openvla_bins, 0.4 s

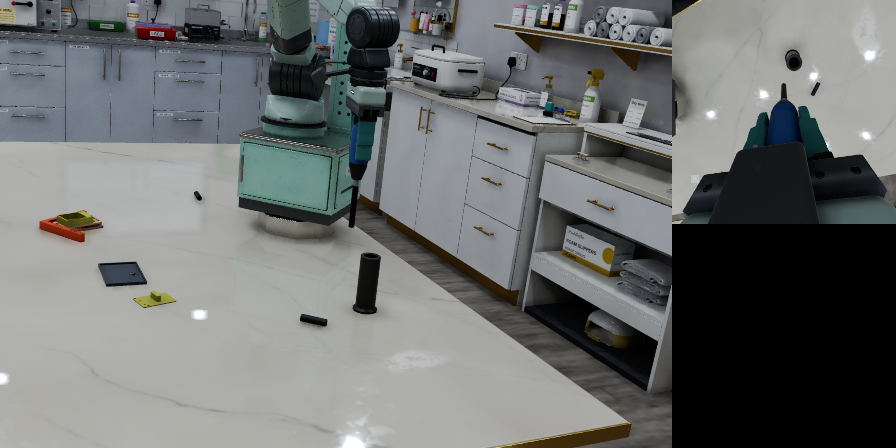R 45 -137 1468, -9 94 32, 22 33 -92, 37. Camera 598, 10 -95 -29

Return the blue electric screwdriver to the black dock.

156 154 124 124 115 124 1
